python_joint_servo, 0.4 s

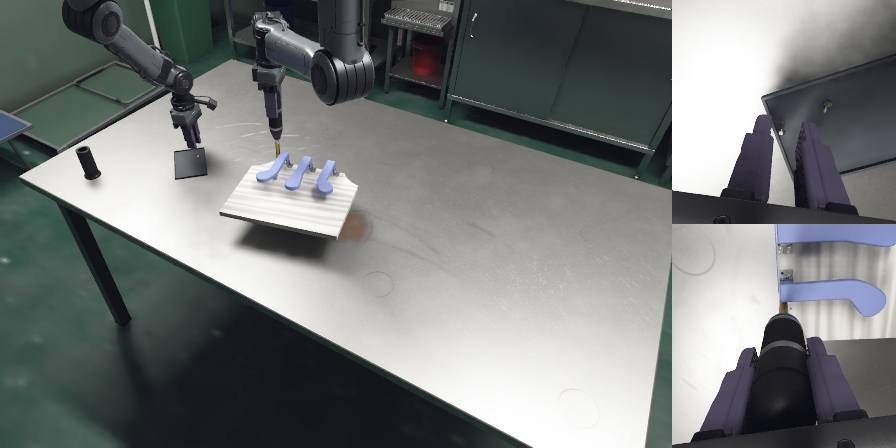R joints -9 10 -54 102 20 -88 -70, 231 0 256, -1 2 -100, -97 -25 0, 36. L joints -6 12 0 54 -21 -45 115, 280 332 37, 0 -5 -100, -99 -16 0, 21. Torso joints 758. Base. Camera -762 -586 900, 68 28 -68, 39 -92 1
right.servo_j([-0.156, 0.173, -0.944, 1.779, 0.346, -1.537, -1.218])
right.gripper.move(0.036)
left.servo_j([-0.104, 0.210, 0.008, 0.936, -0.365, -0.793, 2.011])
left.gripper.move(0.021)
torso.move(0.758)
base.move(0.000, 0.000, 0.000)

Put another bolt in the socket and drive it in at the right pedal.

right.servo_j([-0.159, 0.168, -0.941, 1.761, 0.343, -1.519, -1.219])
right.gripper.move(0.000)
left.servo_j([-0.083, 0.223, -0.016, 0.879, -0.312, -0.762, 1.989])
left.gripper.move(0.013)
